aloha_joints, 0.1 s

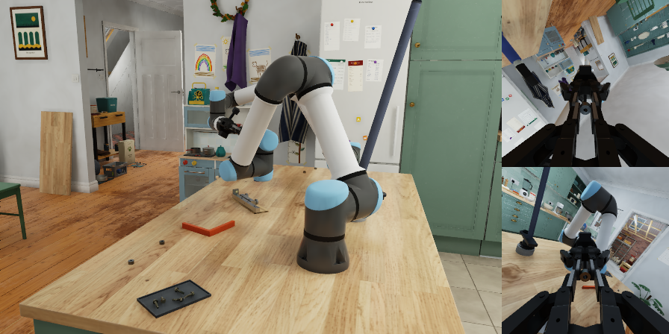R joints -5 33 74 18 44 -30, 522 -151 299, -64 77 0, 66 56 50, 27. L joints 34 31 118 239 74 -30, 490 -113 297, 65 -76 0, 66 56 50, 15. Camera -58 1540 522, 28 -94 -21, -96 -29 1
[0.593, 0.533, 2.055, 4.164, 1.289, -0.517, 0.18, -0.082, 0.584, 1.294, 0.308, 0.776, -0.518, 0.32]

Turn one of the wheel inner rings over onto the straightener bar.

[0.587, 0.521, 2.084, 4.182, 1.282, -0.517, 0.00, -0.105, 0.594, 1.279, 0.303, 0.799, -0.519, 0.32]
